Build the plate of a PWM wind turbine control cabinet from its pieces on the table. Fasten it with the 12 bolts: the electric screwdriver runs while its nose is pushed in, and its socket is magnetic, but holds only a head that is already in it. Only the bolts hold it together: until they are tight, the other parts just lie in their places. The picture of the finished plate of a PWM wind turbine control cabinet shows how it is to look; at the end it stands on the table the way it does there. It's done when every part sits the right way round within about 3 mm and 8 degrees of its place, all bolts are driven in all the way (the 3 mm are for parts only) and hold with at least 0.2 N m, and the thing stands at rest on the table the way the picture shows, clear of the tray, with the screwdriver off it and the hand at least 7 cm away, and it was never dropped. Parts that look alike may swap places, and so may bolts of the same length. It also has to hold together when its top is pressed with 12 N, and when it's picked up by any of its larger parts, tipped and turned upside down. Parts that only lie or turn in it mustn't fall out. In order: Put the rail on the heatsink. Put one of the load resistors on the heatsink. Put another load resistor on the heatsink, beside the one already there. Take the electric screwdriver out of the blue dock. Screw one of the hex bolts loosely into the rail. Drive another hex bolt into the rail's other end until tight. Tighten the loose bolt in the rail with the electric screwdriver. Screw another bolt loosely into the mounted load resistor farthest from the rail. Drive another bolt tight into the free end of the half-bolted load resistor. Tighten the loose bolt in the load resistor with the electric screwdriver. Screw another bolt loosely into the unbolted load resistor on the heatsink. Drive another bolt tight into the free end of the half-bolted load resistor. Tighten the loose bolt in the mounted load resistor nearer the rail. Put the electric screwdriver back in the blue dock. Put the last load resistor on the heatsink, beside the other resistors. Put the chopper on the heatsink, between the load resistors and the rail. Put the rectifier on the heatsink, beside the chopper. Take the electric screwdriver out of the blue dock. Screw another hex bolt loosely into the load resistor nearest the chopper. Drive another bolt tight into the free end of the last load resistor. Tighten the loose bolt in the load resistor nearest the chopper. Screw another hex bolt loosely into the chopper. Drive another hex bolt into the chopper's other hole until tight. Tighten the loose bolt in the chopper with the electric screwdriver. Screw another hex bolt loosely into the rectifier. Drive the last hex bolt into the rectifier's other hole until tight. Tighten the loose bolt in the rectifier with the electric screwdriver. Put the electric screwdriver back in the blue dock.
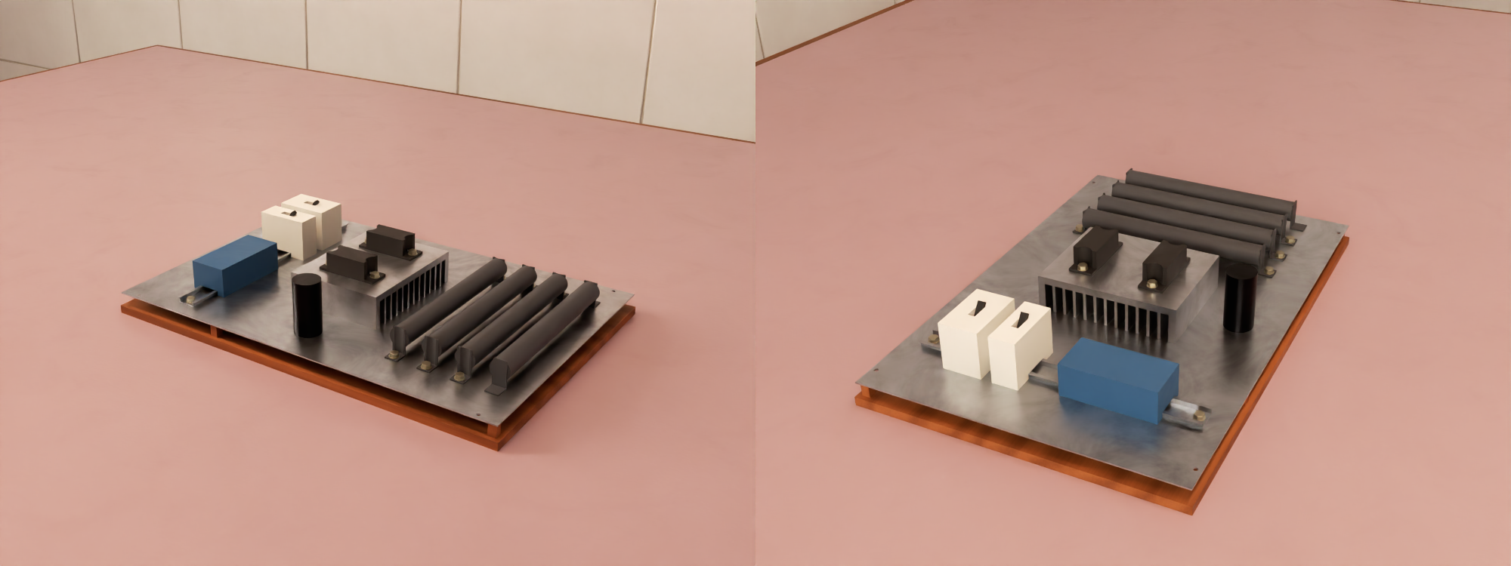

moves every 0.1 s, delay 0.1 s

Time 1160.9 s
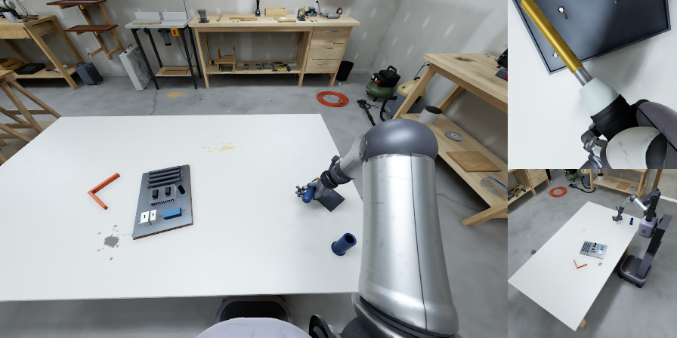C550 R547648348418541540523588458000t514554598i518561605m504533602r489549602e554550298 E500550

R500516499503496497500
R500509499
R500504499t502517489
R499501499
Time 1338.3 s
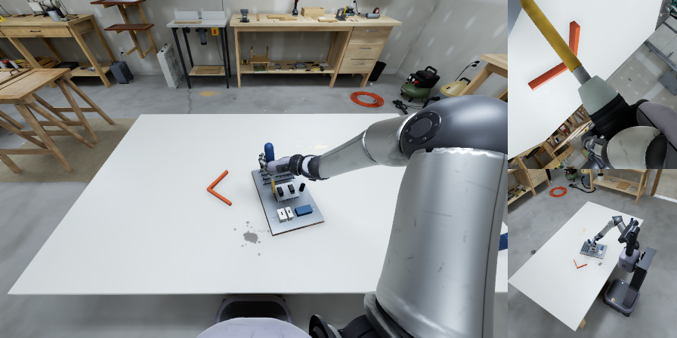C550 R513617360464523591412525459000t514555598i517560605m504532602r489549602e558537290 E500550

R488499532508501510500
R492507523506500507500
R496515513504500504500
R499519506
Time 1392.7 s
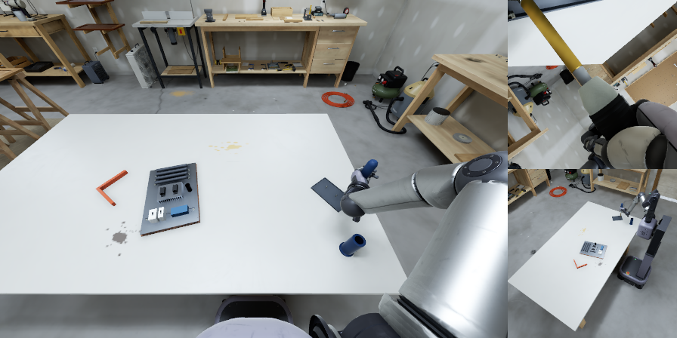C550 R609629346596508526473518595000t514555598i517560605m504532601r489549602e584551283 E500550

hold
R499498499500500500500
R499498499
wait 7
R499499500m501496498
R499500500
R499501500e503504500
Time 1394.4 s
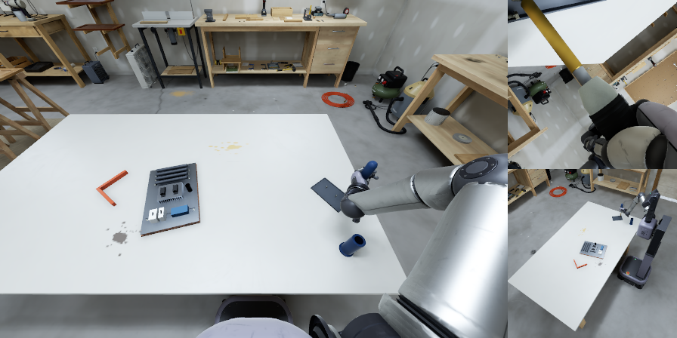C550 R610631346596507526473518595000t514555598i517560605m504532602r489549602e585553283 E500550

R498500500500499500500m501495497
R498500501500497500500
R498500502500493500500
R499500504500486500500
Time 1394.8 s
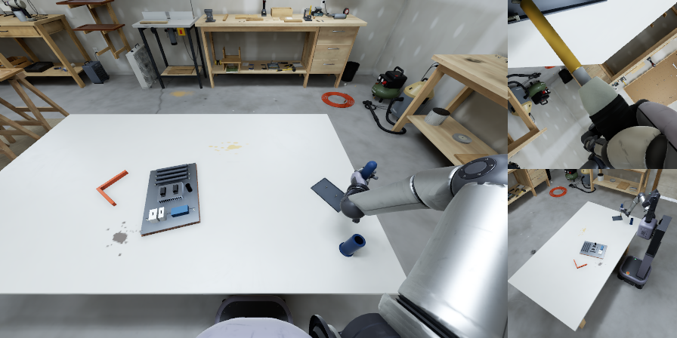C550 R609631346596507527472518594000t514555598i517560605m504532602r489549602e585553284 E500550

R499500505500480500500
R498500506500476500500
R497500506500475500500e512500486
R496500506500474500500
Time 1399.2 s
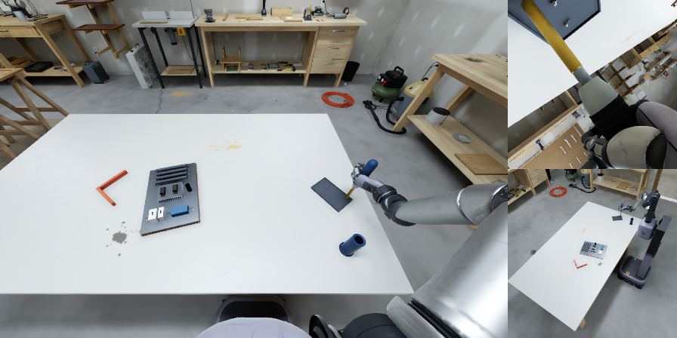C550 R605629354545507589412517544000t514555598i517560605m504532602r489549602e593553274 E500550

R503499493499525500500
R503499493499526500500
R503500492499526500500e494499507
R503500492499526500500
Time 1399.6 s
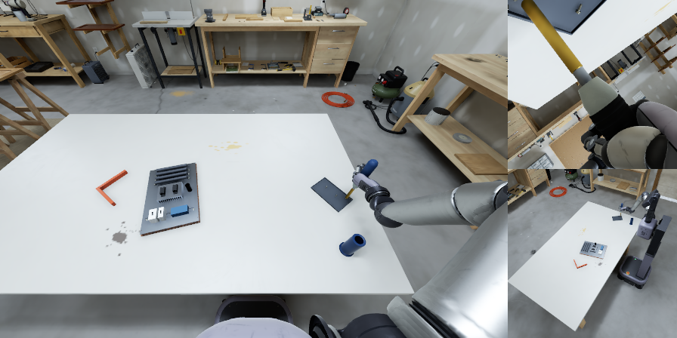C550 R607629352568507573427518566000t514555598i517560605m504532602r489549602e592551275 E500550

R502499491500526500500
R502499491500526500500
R501499491499526500500
R500499492499525500500e491504512
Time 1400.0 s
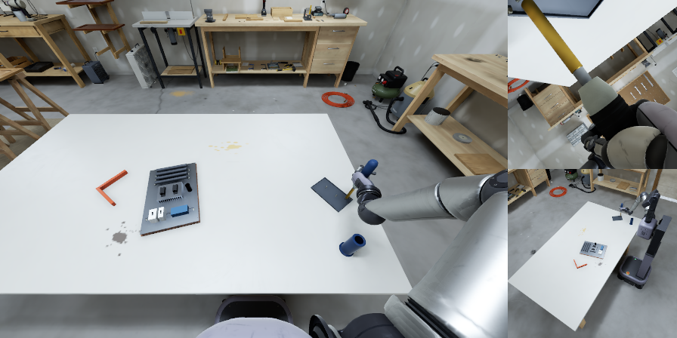C550 R609629349586507551449518584000t514555598i517560605m504532602r489549602e589551278 E500550

R499499493499520500500
R499499494500514500500
R499499496500508500500
R499500498
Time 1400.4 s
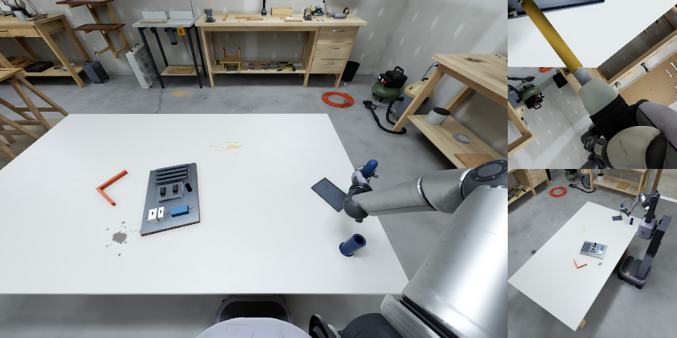C550 R609630346595507530470518593000t514555598i517560605m504532602r489549602e587552282 E500550

R499501499500502501500
R499502499
R499502499
R499502500501499501500
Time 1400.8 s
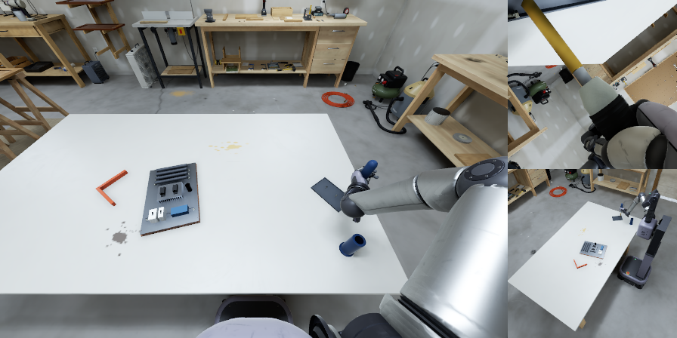C550 R609630346596507526473518595000t514555598i517560605m504532602r489549602e586553283 E500550

R497501502500496501500
R495500506500492500500
R491500512500485500500
R489500518500480500500
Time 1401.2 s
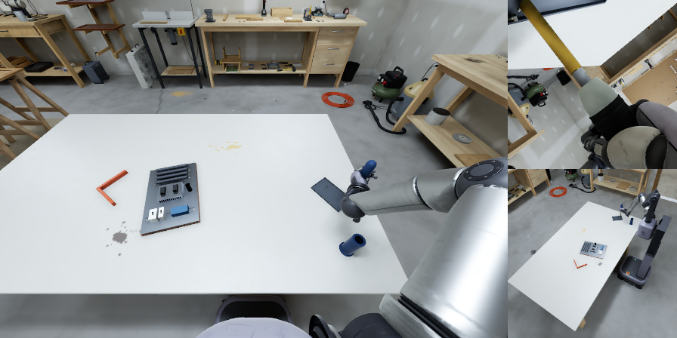C550 R609631347595508529470518594000t514555598i517560605m504532602r489549602e586553283 E500550

R487500521501476500500
R486500522500474500500
R486500522500474500500
R486500522500474500500e508505495
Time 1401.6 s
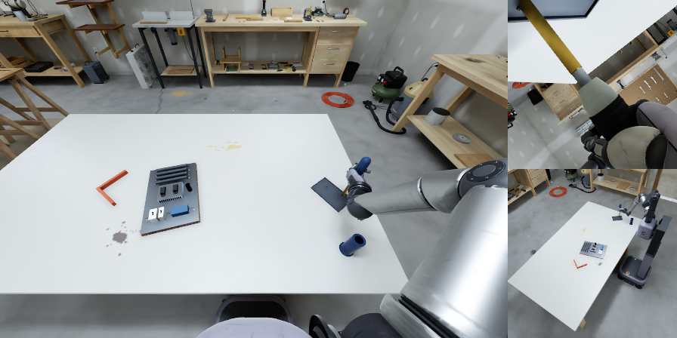C550 R605631354586507551448518584000t514555598i517560605m504532602r489549602e587553282 E500550

R485500521501474500500
R484500521501474500500
R483500521501473500500
R482500521500473500500
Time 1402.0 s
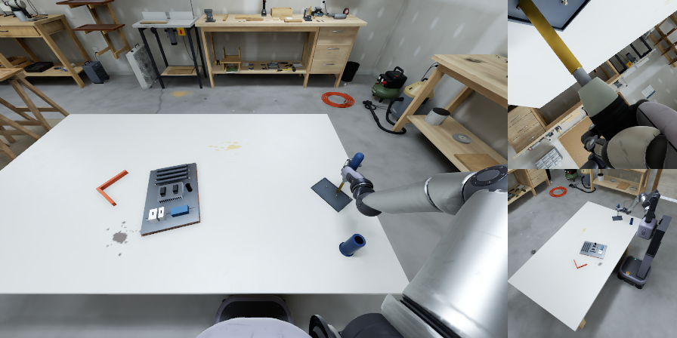C550 R600631362568507573427517566000t514555598i517560605m504532602r489549602e589554281 E500550

R482500520500473500500
R481500519500474500500
R481500518501474500500
R480500518501474500500
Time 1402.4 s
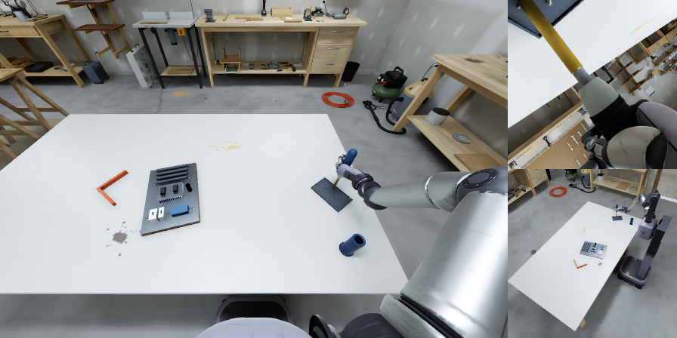C550 R594631369544508590411517542000t514555598i517560605m504532602r489549602e589557282 E500550

R480500518501473500500
R480500518501473500500
R479500517501474500500
R481500516500476500500t503512493
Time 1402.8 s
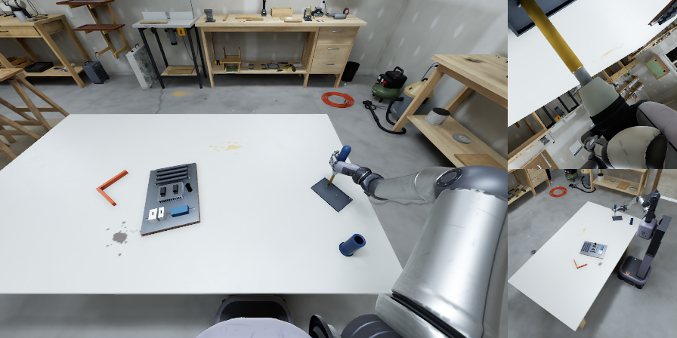C550 R588631375516507598403518515000t514555598i517560605m504532602r489549602e586562287 E500550

R486500514500482500500
R492500513501488500500t503513492i500494499
R497499512
R499499510
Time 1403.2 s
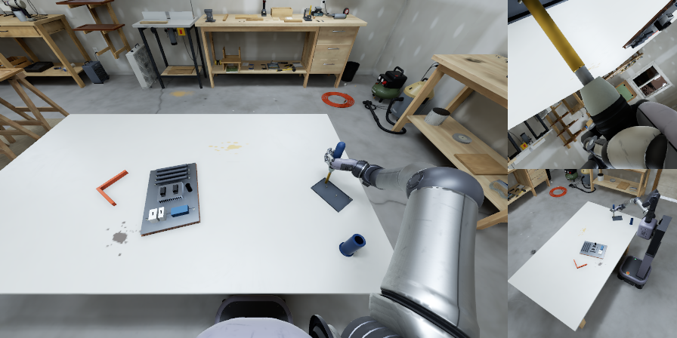C550 R583631379494509599402518493000t514554599i517560605m504532602r489549602e582569292 E500550

R501499508
R501499505
R501499503
hold
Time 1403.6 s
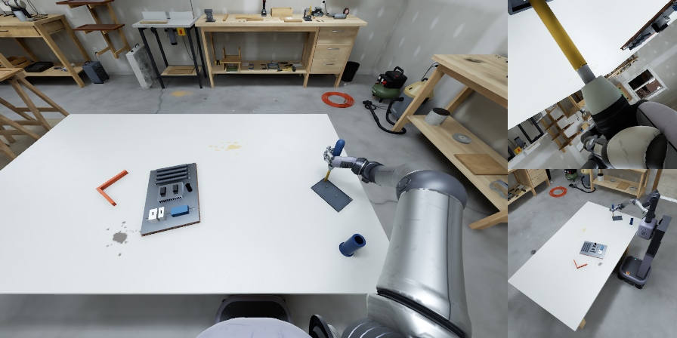C550 R583631382492508599402518491000t514555598i518560605m504532602r489549602e581572293 E500550

hold
R499499500501500500500
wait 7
R499497500
R499495499
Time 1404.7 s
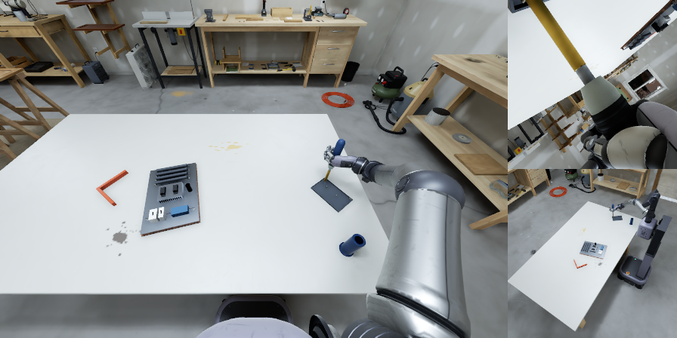C550 R583631383492509599402518491000t514555598i518560605m504532602r489549602e581573293 E500550

R498492499
R498490498
R498489496
R498490496
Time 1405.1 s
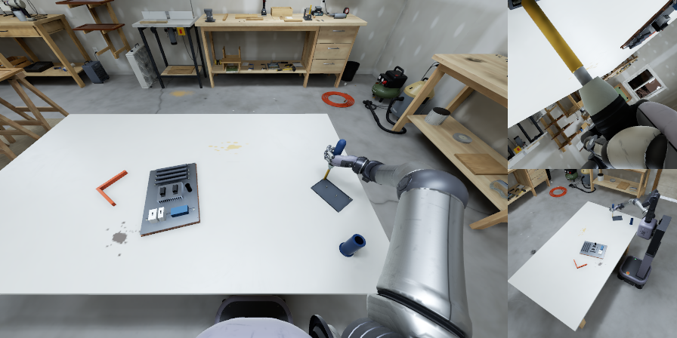C550 R583630382492508599402518491000t514555598i518560605m504532601r489549602e581571293 E500550

R498494496500499499500
R497497496500496497500
R495500493499493495500
R492502490498489492500
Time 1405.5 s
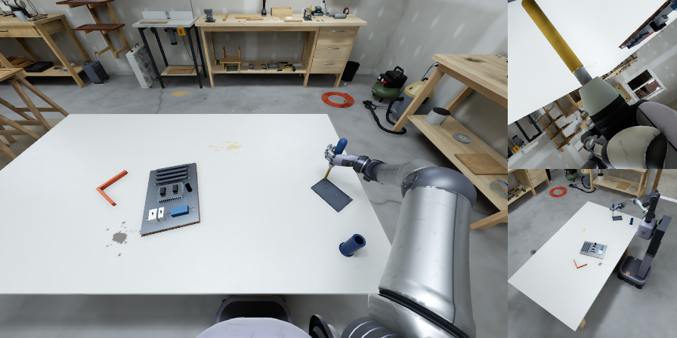C550 R583628381491507599402519490000t514555598i518560605m504531601r489549602e581569292 E500550

R490503487497485489500m501496498
R488503485497482486500
R488504483496481485500
R488505482496480485500
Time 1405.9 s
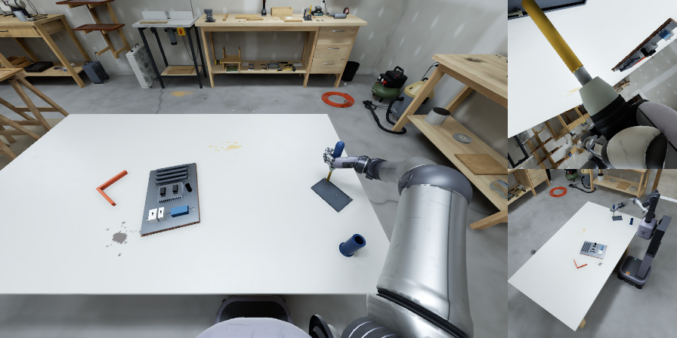C550 R580630378478511597407529475000t514555598i518560605m504532602r489549602e579568293 E500550

R487505482496480485500
R487504483496480485500
R486503483496480485500
R487503484496480485500
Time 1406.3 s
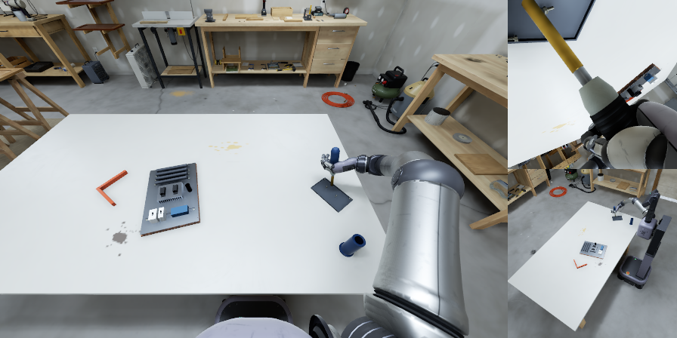C550 R575632372460520589421541455000t514555598i518560605m504532602r489549602e576567295 E500550

R487503484497480485500
R488503484497480485500
R488503484497480485500e487493505
R487503483498480485500
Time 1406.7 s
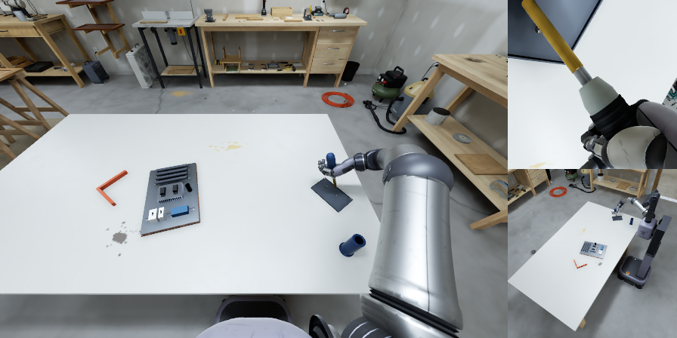C550 R571634367446531578440551438000t514555598i518560605m504532602r489549602e572565297 E500550

R487504483500480485500
R487505483502480485500
R487505483504480486500
R487505483506480486500
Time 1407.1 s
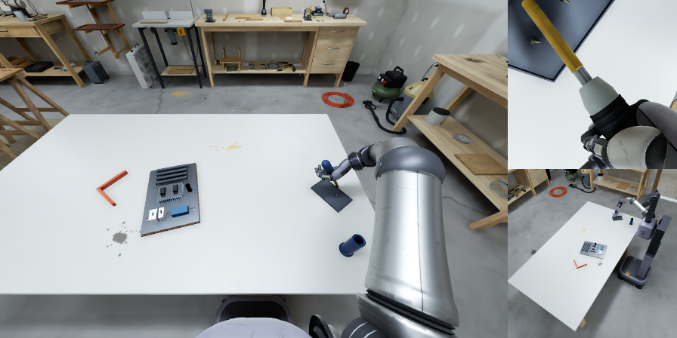C550 R567636362436541565464559428000t514555598i518560605m504532602r489549602e567562299 E500550

R487504483507480486500m501496497
R486504483507480486500
R486504482507480486500
R486504483507480486500t502513492
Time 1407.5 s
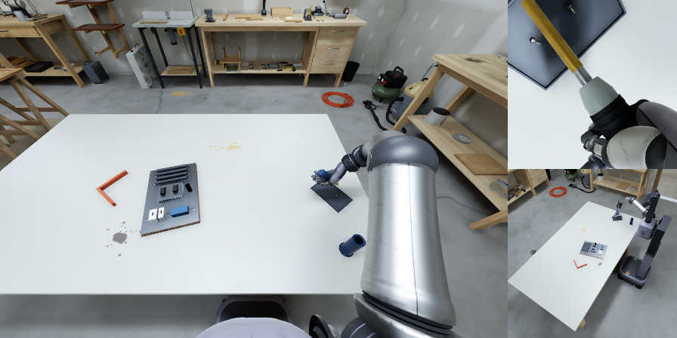C550 R563638357429546553490568427000t514555598i518560605m504531601r489549602e561557299 E500550

R486503483507480487500
R486504484507480487500
R486505484507480487500
R487508486507482488500m500497499
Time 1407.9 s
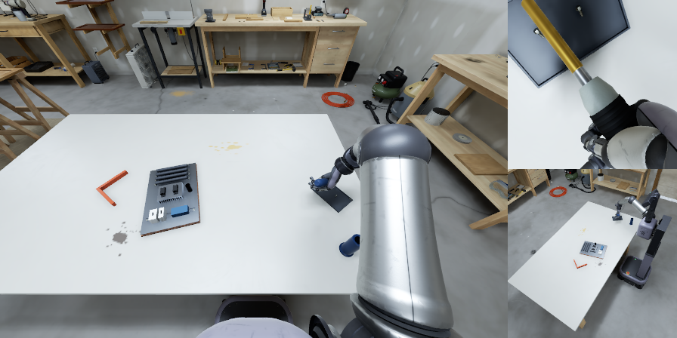C550 R559640351426553541515573433000t514555598i518560605m504531601r489549602e554551299 E500550

R490512487506484489500
R493517491506487491500
R496522495505489493500m501495497
R498526497505490495500
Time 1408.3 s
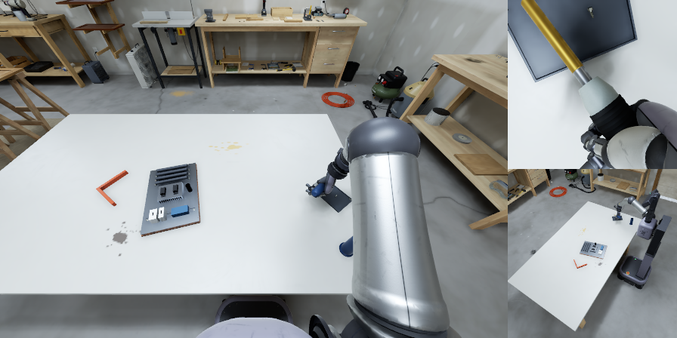C550 R556644347426559532535575444000t514555598i518560605m504532602r489549602e548549299 E500550

R499527498504492496500
R499523498504493497500m501496497
R499517499503495497500
R499510499
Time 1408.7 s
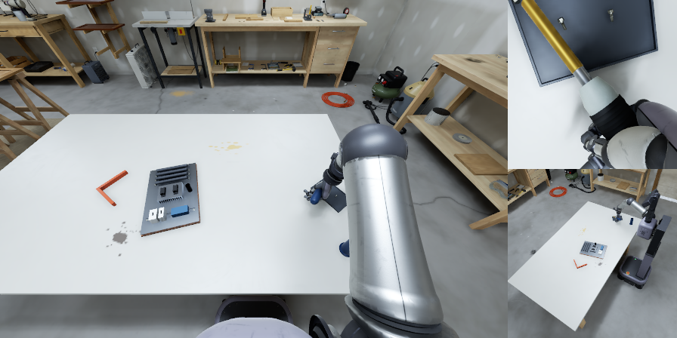C550 R555653347425561527544576451000t514555598i518560605m504531601r489549602e548554301 E500550

R499505499m500497499
hold
hold
Rm501496497
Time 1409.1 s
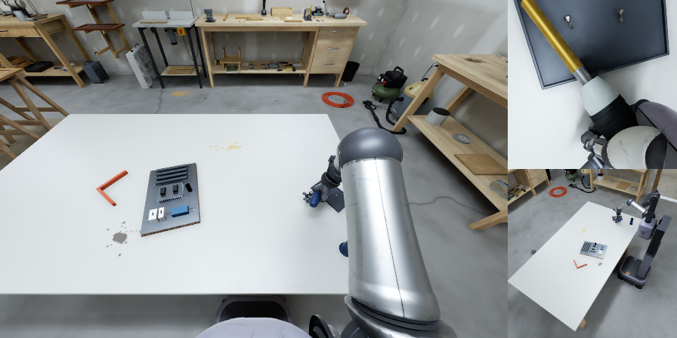C550 R555656347425561526546576454000t514555598i518560605m504532602r489549602e548555302 E500550

R499498499500500499500
hold
Rm500497498
Rm500497499
hold
hold
Rm501495497
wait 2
R499499499m501496498e504500499
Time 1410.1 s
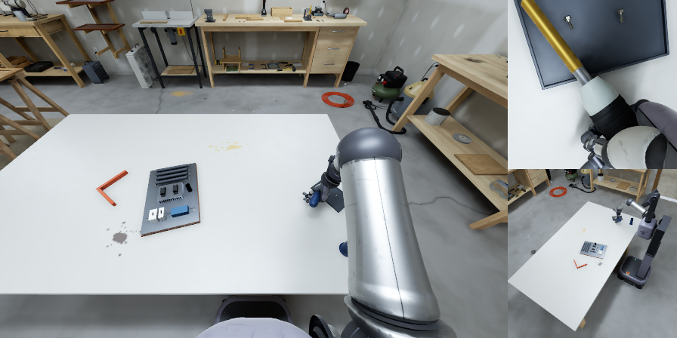C550 R555656347426562526547576454000t514555598i518560605m504532601r489549602e548555302 E500550

R500500500
R500501500501500499500m500497498
R499501502
R498502502
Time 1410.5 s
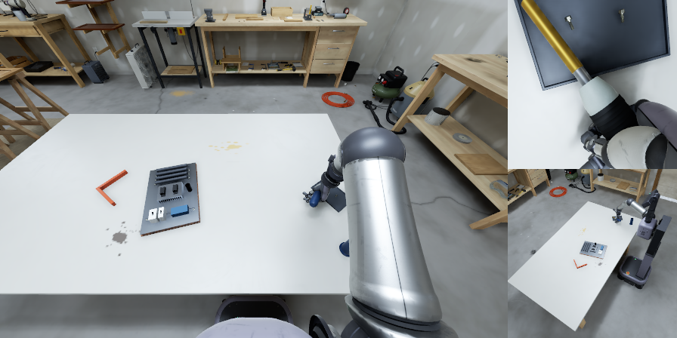C550 R555656347426562526547576454000t514555598i518560605m504532602r489549602e549555301 E500550

R498501502m501496498
hold
R499499500
hold
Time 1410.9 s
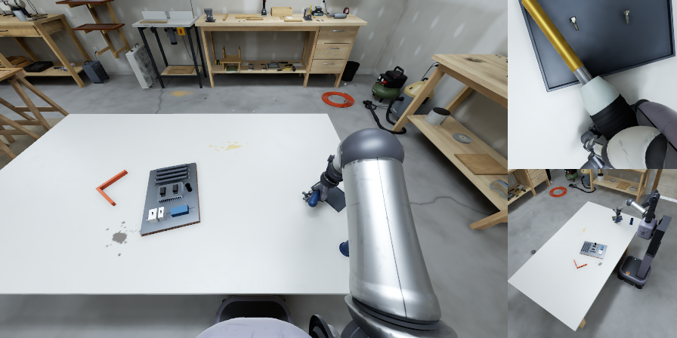C550 R555657348426562527547576455000t514555598i518560605m504532602r489549602e549556302 E500550

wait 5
R500499500499499500500
R502499501
R502499502
hold
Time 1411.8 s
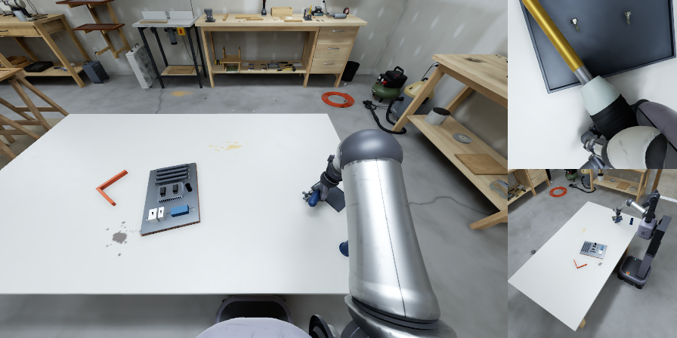C550 R555657348426562526547576454000t514555598i518560605m504532602r489549602e549556302 E500550

hold
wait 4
R500499500
R498499499
R497499498502500501500
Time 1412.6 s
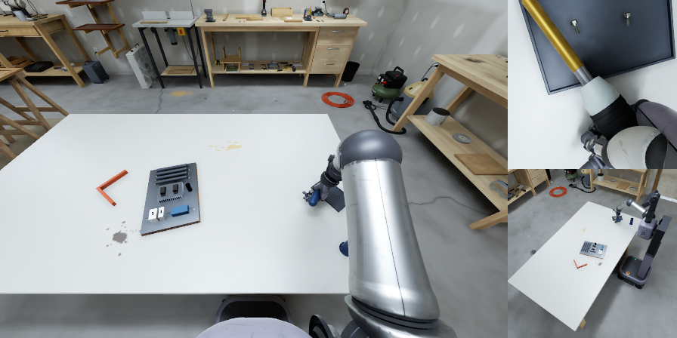C550 R555657349426562526547575454000t514555598i518560605m504532602r489549602e549557302 E500550

R496498499506502506500
R497497500509504509500
R500497501507504508500
R502497502
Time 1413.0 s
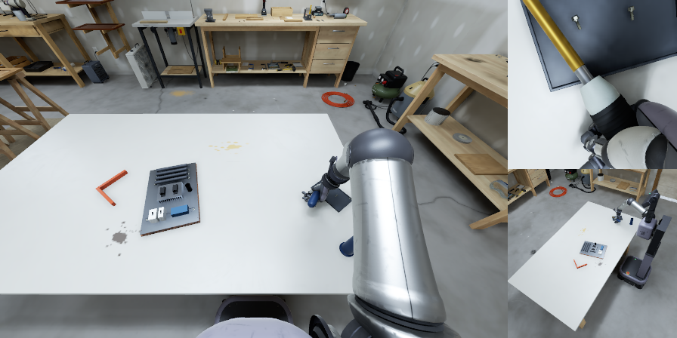C550 R555657348423556532541581458000t514555598i518560605m504532602r489549602e552555301 E500550

hold
hold
hold
hold
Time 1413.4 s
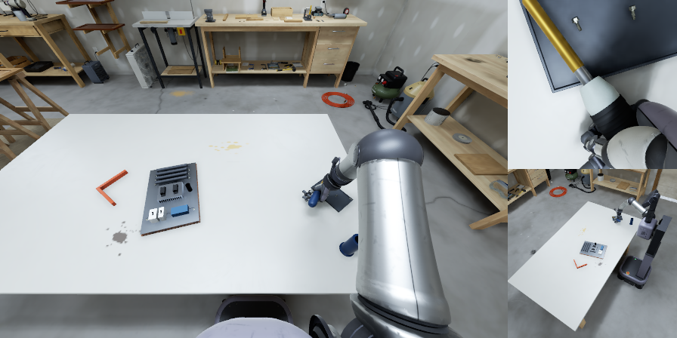C550 R555656349422553535538583459000t514555598i518560605m504532602r489549602e555555301 E500550

R500499500500499500500t503513492
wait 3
R499499500
R498500499
R496499499502501502500
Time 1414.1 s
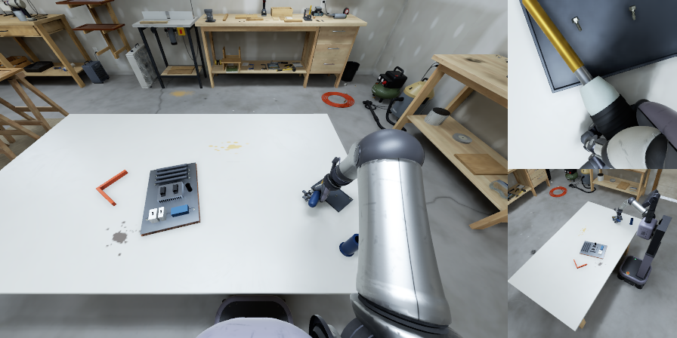C550 R555656349422552535538583459000t514555598i518560605m504532602r489549602e555555301 E500550

R496498500506503507500
R498497501508504510500
R501497501506503508500
R502497501m501496497
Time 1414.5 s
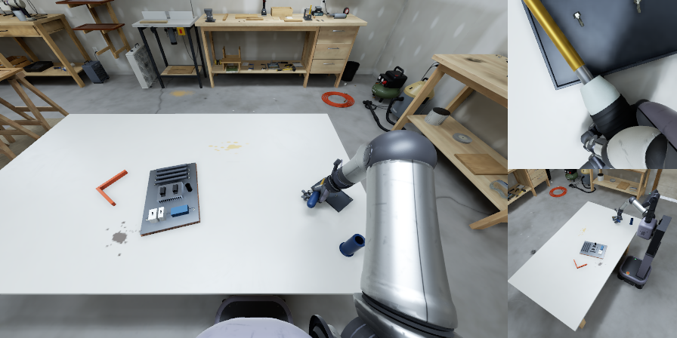C550 R554656349420545540530588463000t514555598i518560605m504532602r489549602e559555299 E500550

hold
hold
hold
hold
Rm500497499
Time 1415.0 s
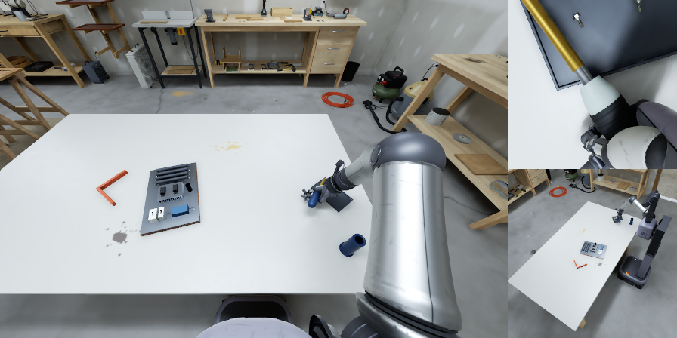C550 R555655350419542542528589464000t514555598i518560605m504531601r489549602e562555299 E500550

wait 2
R499499500m501495497
R498499499500500500500
R497498499503502504500
R498496500507504509500
R500496500507504510500m501496498
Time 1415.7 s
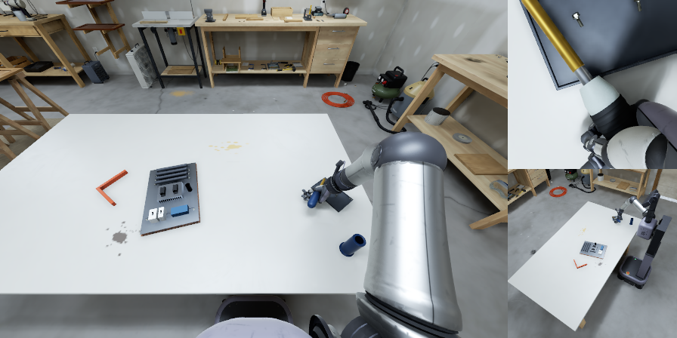C550 R554655350419541543527590465000t514555598i518560605m504532601r489549602e563555298 E500550

R502496501
R502497501
hold
hold
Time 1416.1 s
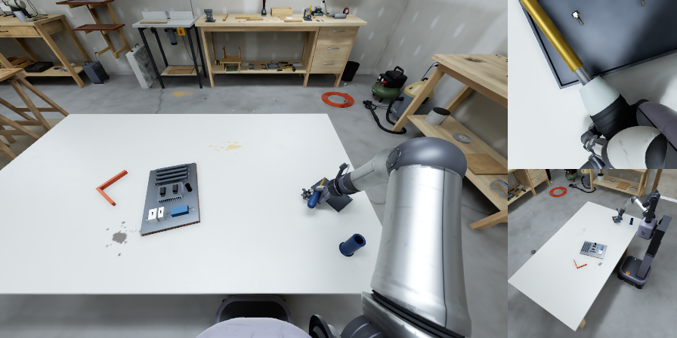C550 R555654350418531548517594470000t514555598i518560605m504532602r489549602e568556296 E500550

hold
hold
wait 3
R498499499
R497499499501500501500
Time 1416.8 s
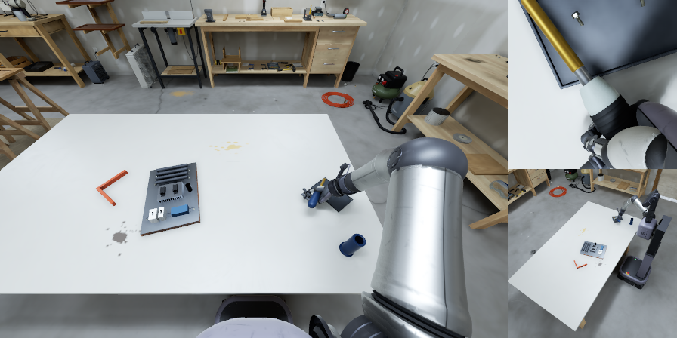C550 R555654350418530549517594470000t514555598i518560605m504532602r489549602e569556296 E500550

R497497499505502506500
R499496500507504510500m501495497
R501496501506503509500
R503497502
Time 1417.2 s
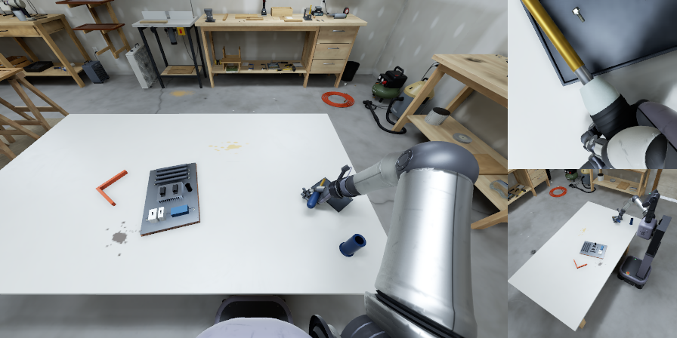C550 R554653350418522552510596474000t514555598i518560605m504532602r489549602e572557295 E500550

hold
Rt502513492
R500499502500500500500
hold
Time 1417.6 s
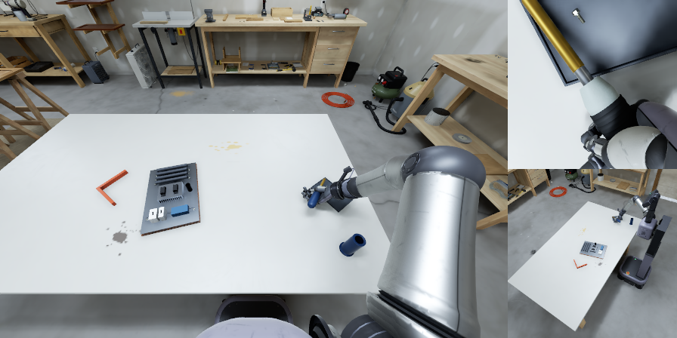C550 R555653351418519554506597476000t514555598i518560605m504532602r489549602e575558294 E500550

R500499501
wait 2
R499499500
R497499499
R497499499502500502500
R497497499505502508500
